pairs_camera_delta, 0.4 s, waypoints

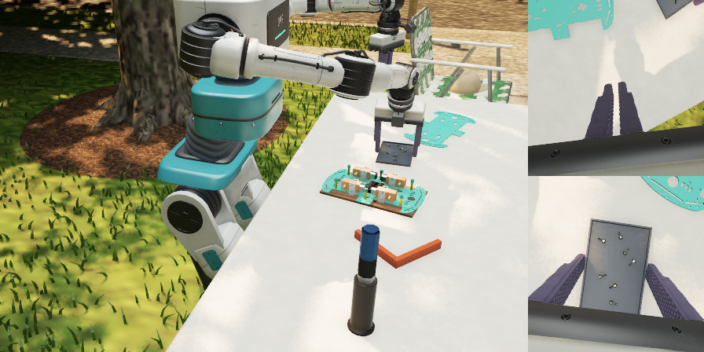R 386 -78 1475, 12 69 72, 94 14 -30, 96. L 382 -293 1627, 1 88 47, -71 34 -62, 9. Base. Camera 658, -1 -88 -47

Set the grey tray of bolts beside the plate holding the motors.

R: position x=+0 y=+10 z=+6 rotation rx=+0.1 ry=+0.1 rz=-0.1 grip=-10 | L: position x=+0 y=+0 z=+0 grip=+1 | base forward=+0 left=+0 turn_left=+0.0
